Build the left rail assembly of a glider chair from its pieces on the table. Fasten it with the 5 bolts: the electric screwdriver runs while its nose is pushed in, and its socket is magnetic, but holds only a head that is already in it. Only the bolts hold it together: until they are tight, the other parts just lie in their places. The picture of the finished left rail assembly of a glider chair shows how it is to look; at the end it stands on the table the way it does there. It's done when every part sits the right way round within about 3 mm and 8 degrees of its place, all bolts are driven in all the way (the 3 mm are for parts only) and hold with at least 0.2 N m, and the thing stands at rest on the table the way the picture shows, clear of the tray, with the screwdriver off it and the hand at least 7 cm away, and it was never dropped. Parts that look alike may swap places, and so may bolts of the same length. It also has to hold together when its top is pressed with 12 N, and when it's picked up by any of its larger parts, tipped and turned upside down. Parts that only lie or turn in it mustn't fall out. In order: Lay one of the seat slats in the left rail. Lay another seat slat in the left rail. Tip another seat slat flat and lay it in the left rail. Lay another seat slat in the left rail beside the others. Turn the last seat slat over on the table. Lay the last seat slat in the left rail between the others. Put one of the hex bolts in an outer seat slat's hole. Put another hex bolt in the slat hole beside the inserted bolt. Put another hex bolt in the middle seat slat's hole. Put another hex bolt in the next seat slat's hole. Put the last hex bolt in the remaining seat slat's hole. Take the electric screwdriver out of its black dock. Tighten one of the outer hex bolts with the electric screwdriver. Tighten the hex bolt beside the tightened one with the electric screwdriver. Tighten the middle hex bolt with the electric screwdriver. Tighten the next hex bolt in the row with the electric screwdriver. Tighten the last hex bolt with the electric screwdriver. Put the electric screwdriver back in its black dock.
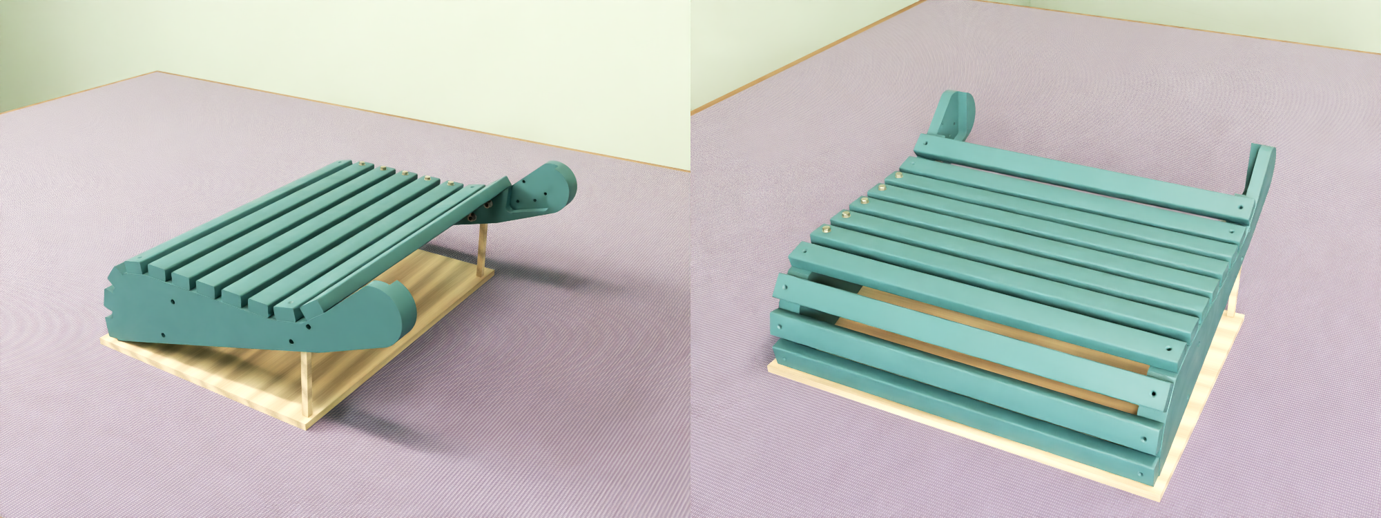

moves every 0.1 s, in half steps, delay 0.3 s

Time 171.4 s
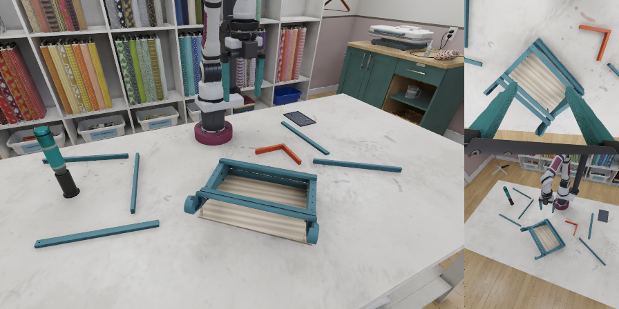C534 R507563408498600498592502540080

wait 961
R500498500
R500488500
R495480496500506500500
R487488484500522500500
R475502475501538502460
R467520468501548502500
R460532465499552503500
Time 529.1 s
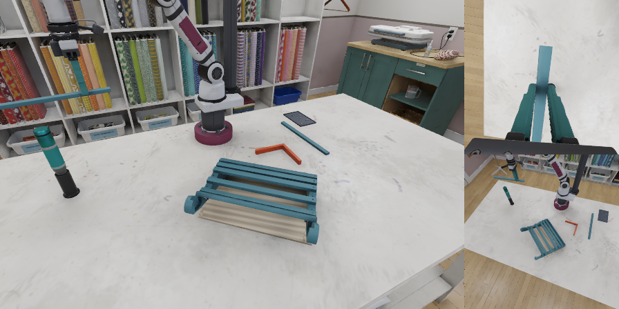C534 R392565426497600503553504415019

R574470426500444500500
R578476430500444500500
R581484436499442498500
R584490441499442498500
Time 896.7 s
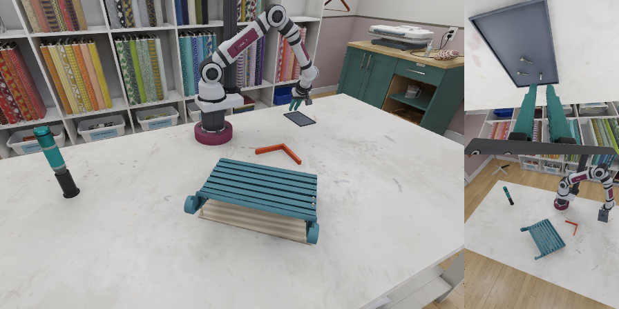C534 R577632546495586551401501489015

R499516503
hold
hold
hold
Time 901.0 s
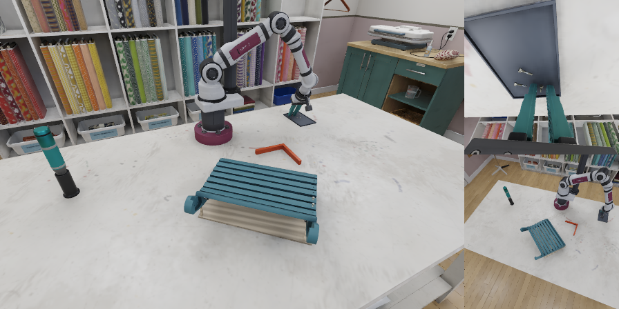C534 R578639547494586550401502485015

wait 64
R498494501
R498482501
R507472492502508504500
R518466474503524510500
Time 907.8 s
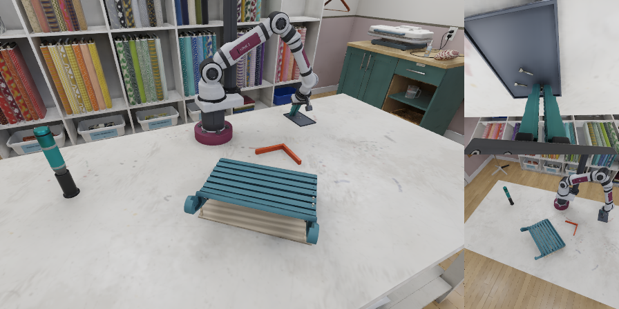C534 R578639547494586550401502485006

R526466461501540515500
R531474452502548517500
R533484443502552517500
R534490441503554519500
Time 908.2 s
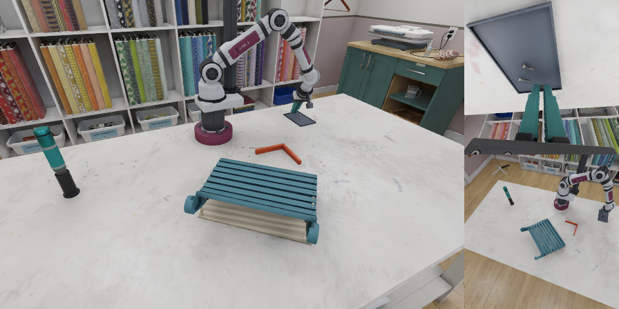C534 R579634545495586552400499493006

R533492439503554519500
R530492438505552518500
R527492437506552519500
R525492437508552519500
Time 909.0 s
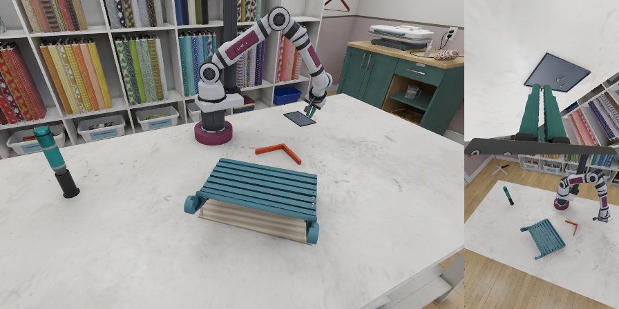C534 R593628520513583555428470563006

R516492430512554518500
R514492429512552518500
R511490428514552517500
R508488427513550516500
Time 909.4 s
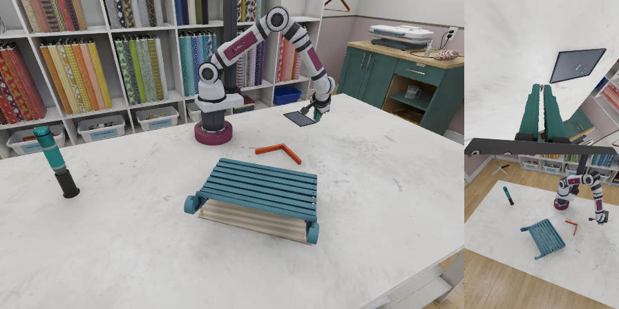C534 R597626505523581553462457582006

R506490426513550516500
R506490426516552516500
R503490426518552516500
R500490425518552516500
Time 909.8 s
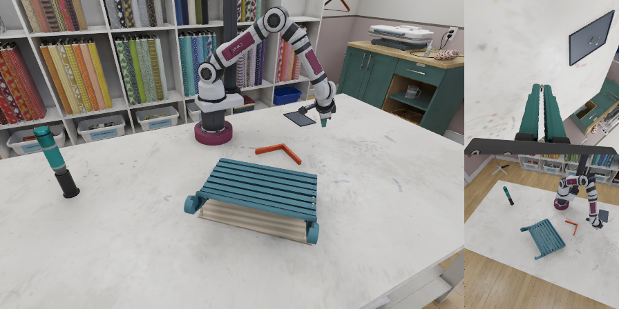C534 R600624489533579551502446584006

R496490425519550515500
R493492424519550515500
R492492422520550512500
R490492423520550512500
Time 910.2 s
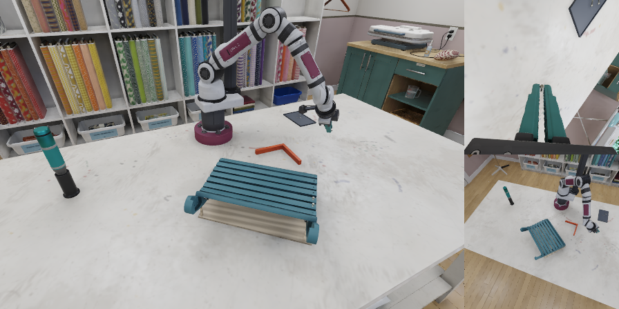C534 R601621473542578547539438568006

R487492425523550513500
R482490425523552513500
R480490425522552511500
R477490424523550508500
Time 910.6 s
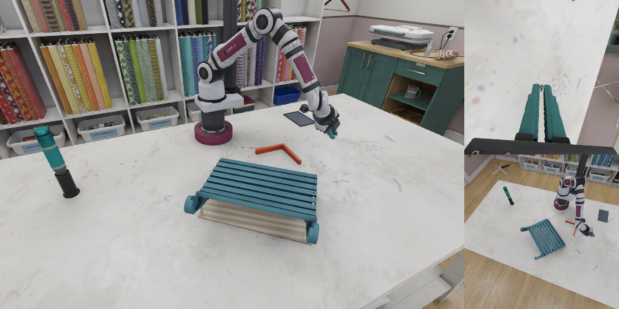C534 R599619456551575541565435538006

R473490426524548507500
R472488427524550507500
R467488427526550506500
R464490429526550506500
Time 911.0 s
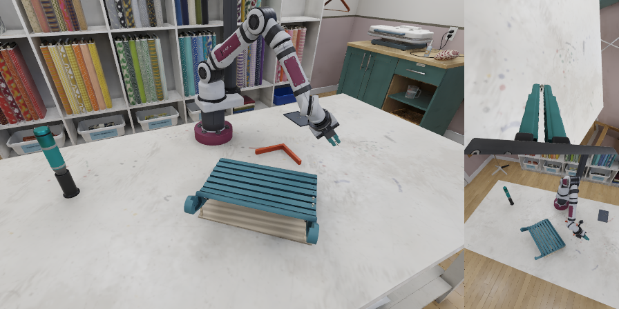C534 R594617439560573533578437498006

R461490428527550504500
R458490427527548504500
R456490428529548503500
R455490426528550501500
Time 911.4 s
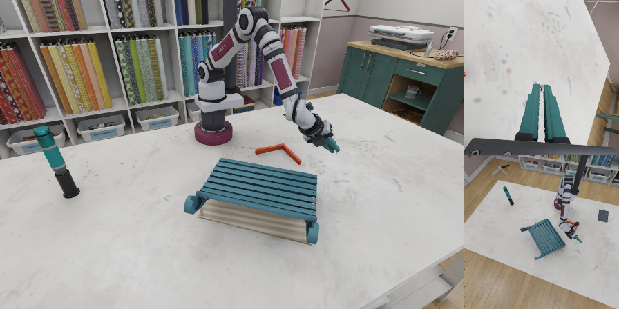C534 R587615423567570524573445458006

R452490428527550499500
R448490430529548498500
R445488432530548497500
R440488435529548495500
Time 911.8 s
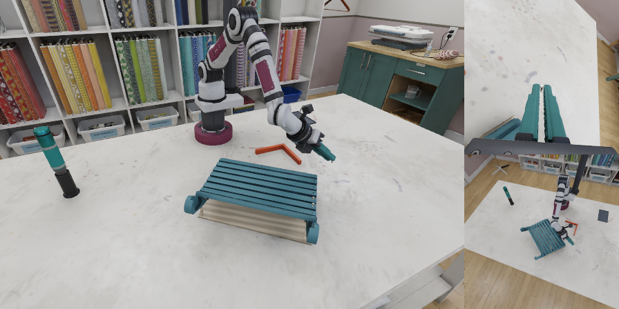C534 R578613408573567514551459424006

R438486436529548495500
R436488437528548494500
R438494440527546492500
R440504448526542493500
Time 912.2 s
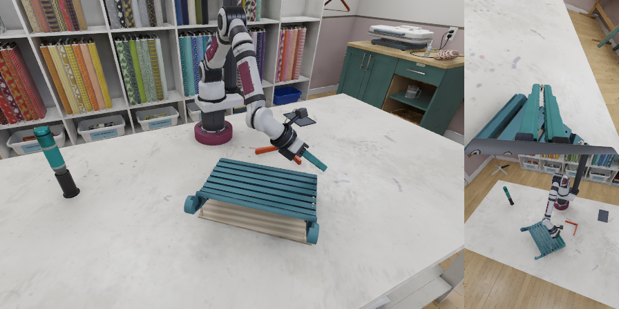C534 R566610393577564501520478404006

R455514463518530495500
R476522481508516498500
R492520493
hold
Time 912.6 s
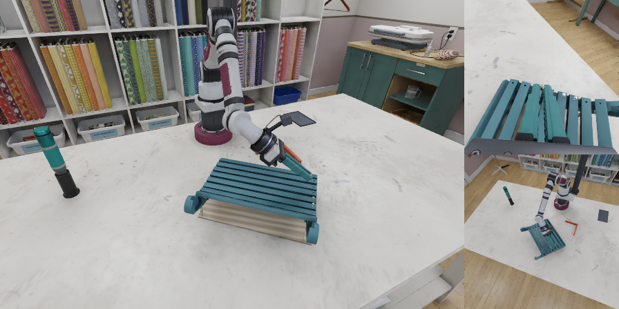C534 R552609380579560488486499401006

R502502499500500500500
R503500501
hold
hold
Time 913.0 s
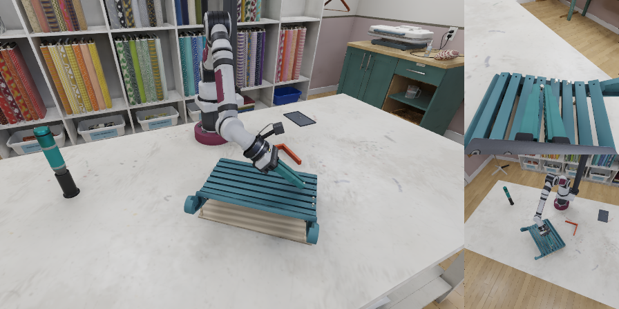C534 R549613378579560485479503402006

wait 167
R504500498
R510500497
R518500495
R522500495
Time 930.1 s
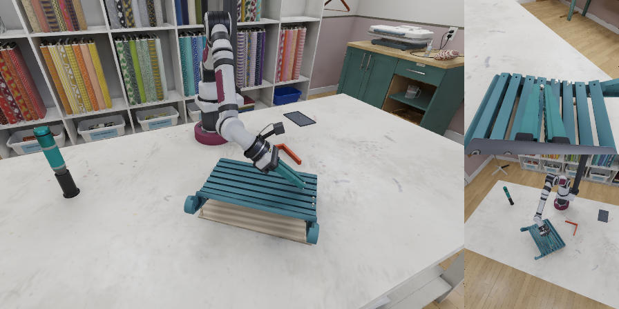C534 R549613378579560485479503402006

R520500496
R519500497
R514502497
R511504499
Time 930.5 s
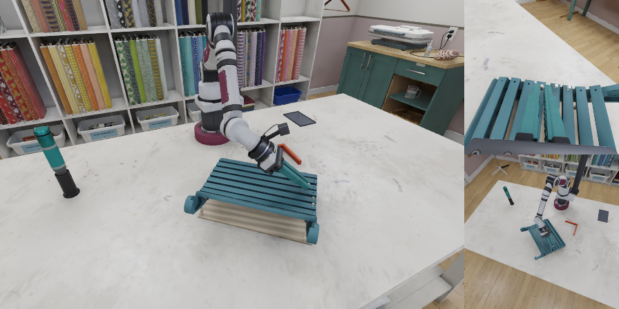C534 R552613377579560485479504402006

R506506499
R502506499
R500506500
R500504500
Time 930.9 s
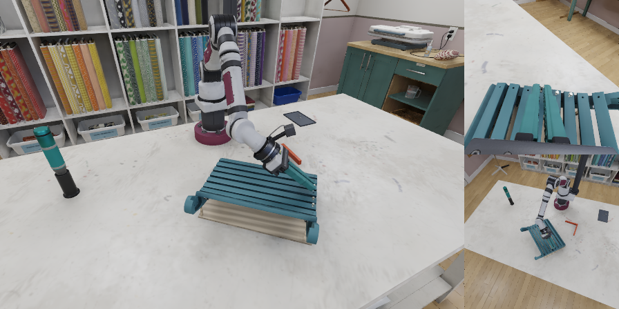C534 R555613376579560485479504402006

R500504500
R500504500
R500504500
R500504500
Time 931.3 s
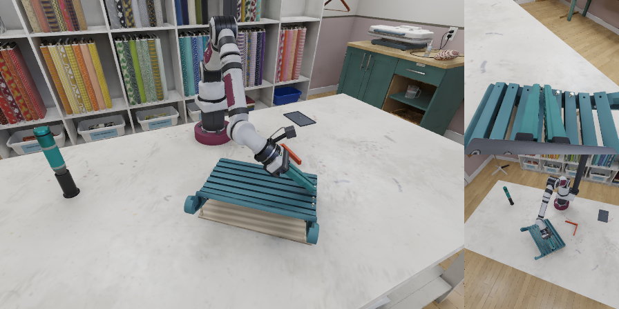C534 R556614376579560485479503402006

hold
hold
hold
hold
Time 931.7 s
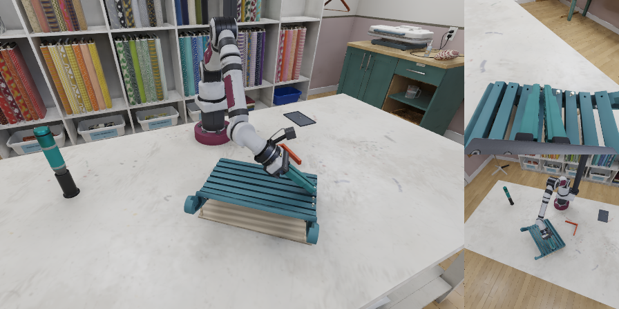C534 R556615376579560485479504402006

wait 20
R499500498
hold
R499500498
hold
hold
hold
hold
hold
hold
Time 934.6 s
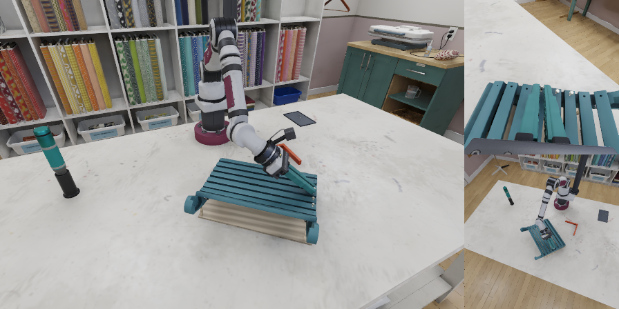C534 R556615376579560485479503402006

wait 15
R502500499500500500515
R502500499500500500505
R500500500
hold
hold
hold
hold
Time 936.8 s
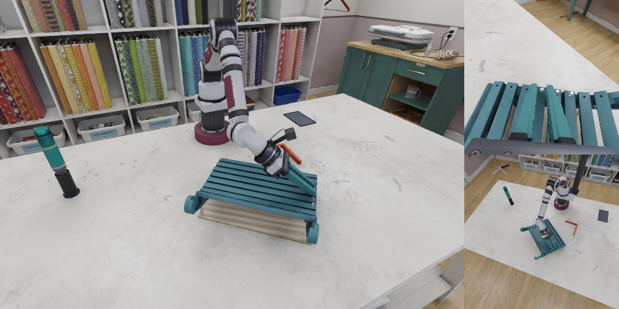C534 R556615376579560485479503402011

hold
hold
hold
hold
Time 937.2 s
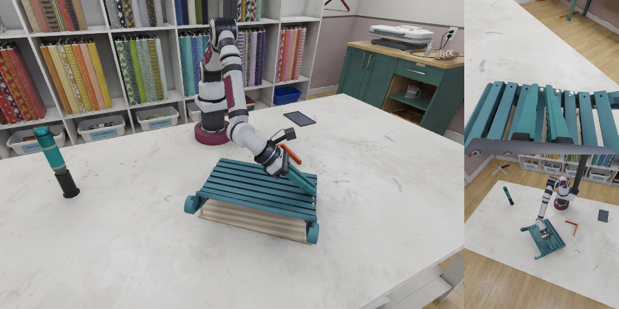C534 R556615376579560485479503402011

hold
hold
hold
hold
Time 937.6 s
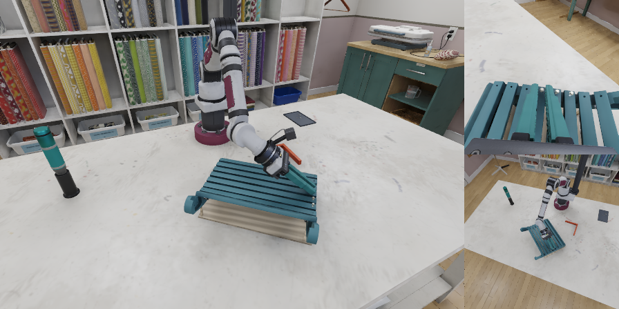C534 R556615376579560485479503402011

hold
hold
hold
hold
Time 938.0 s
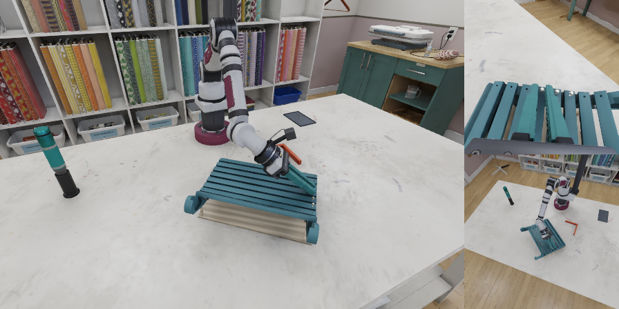C534 R556615376579560485479503402011

hold
hold
hold
hold
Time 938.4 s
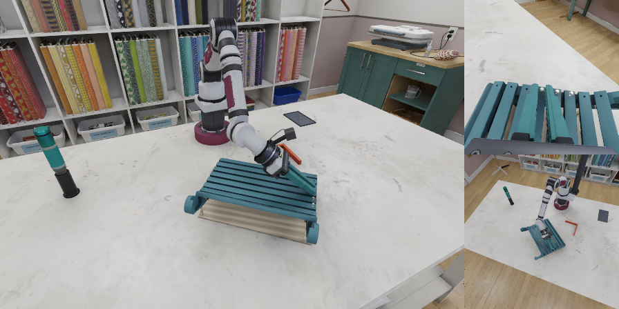C534 R556615376579560485479503402011

hold
hold
hold
hold
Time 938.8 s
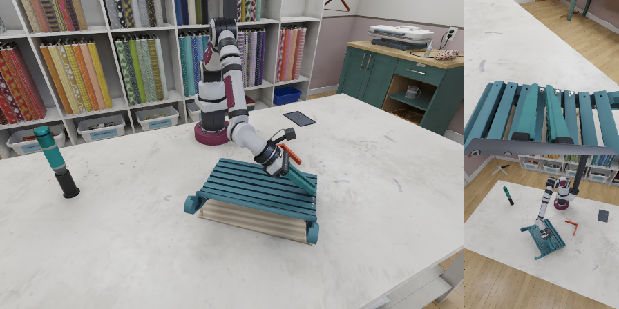C534 R556615376579560485479503402011

hold
hold
hold
hold
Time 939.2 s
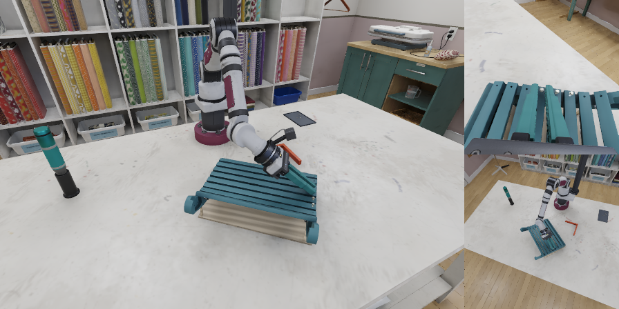C534 R556615376579560485479503402011

hold
hold
hold
hold
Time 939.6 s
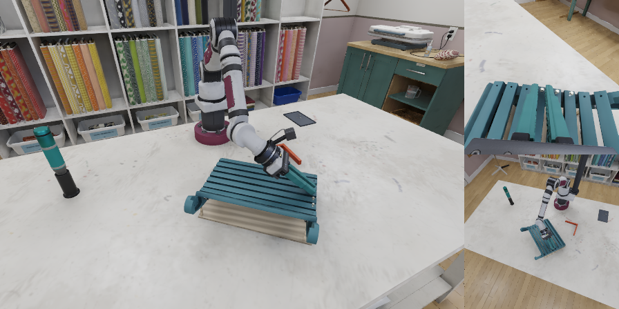C534 R556615376579560485479503402011

hold
hold
hold
hold
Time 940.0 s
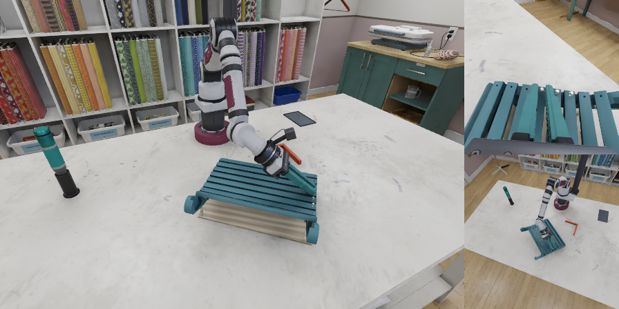C534 R556615376579560485479503402011

hold
hold
hold
hold
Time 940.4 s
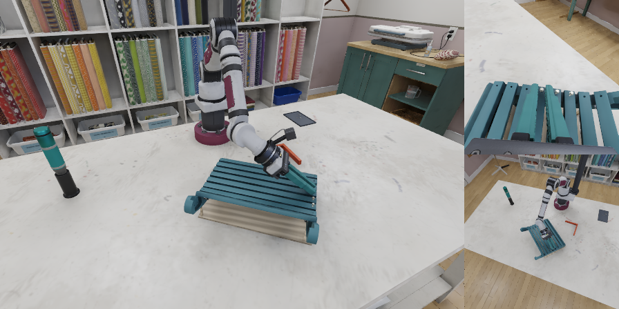C534 R556615376579560485479503402011

hold
hold
hold
hold
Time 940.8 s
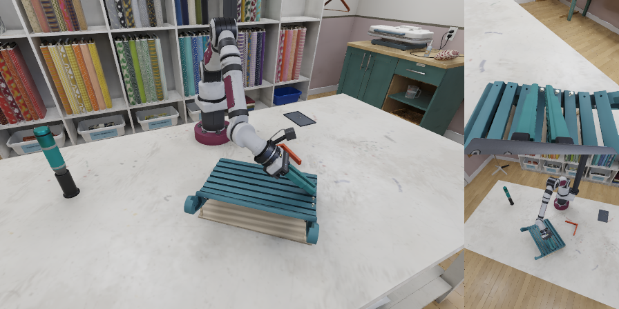C534 R556615376579560485479503402011

hold
hold
hold
hold
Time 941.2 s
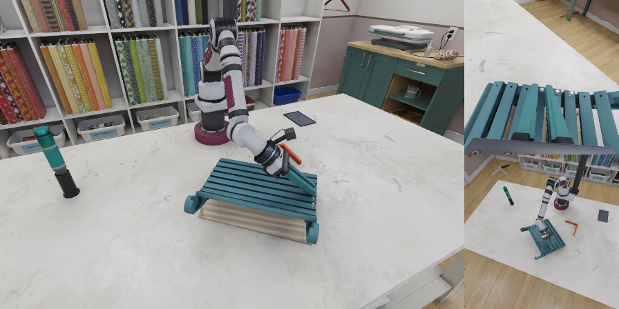C534 R556615376579560485479503402011

hold
hold
hold
hold
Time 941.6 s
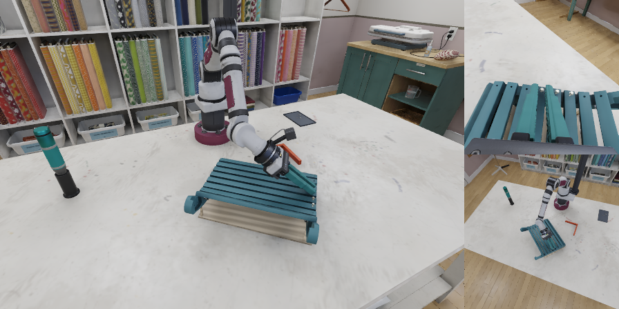C534 R556615376579560485479503402011

hold
hold
hold
hold
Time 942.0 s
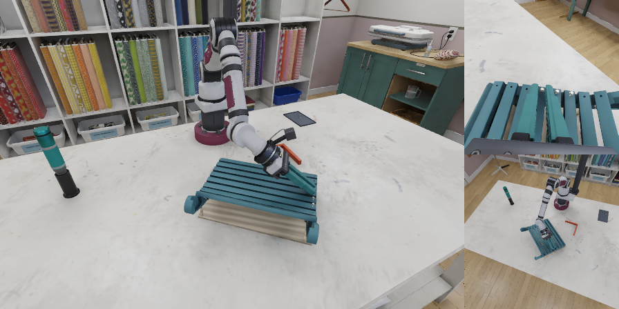C534 R556615376579560485479503402011

hold
hold
hold
hold
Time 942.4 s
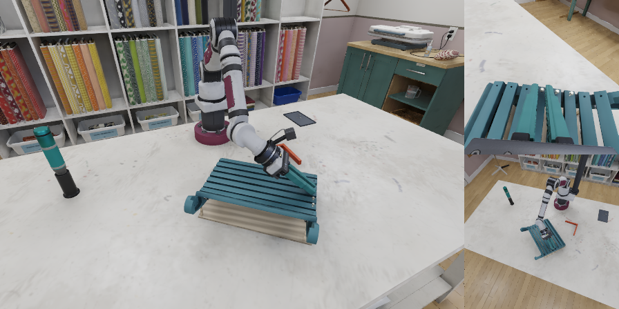C534 R556615376579560485479503402011

hold
hold
hold
hold
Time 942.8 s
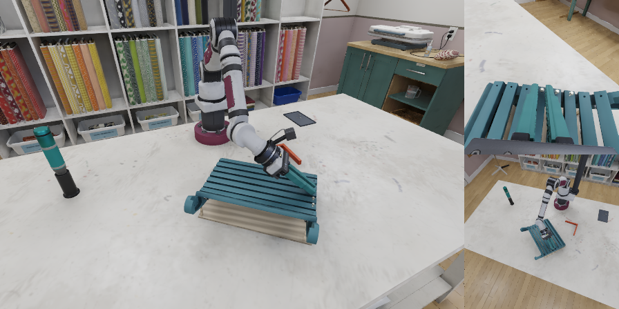C534 R556615376579560485479503402011

hold
hold
hold
hold
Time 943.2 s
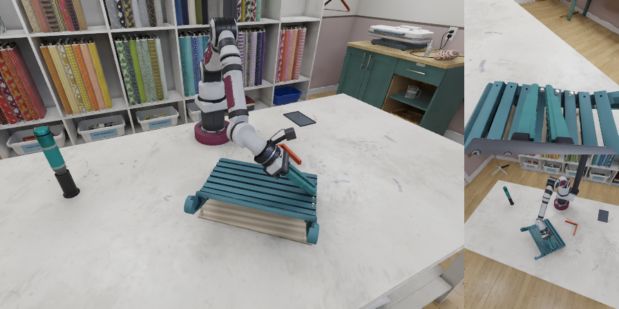C534 R556615376579560485479503402011

hold
hold
hold
hold
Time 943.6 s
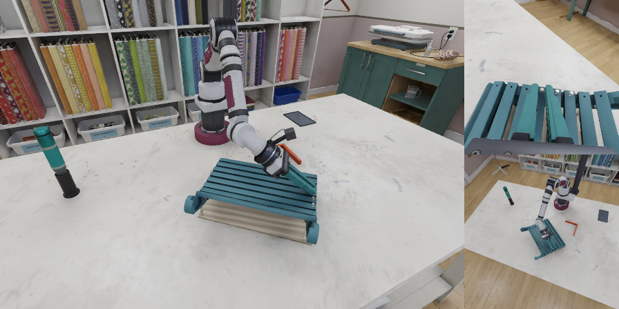C534 R556615376579560485479503402011

hold
hold
hold
hold
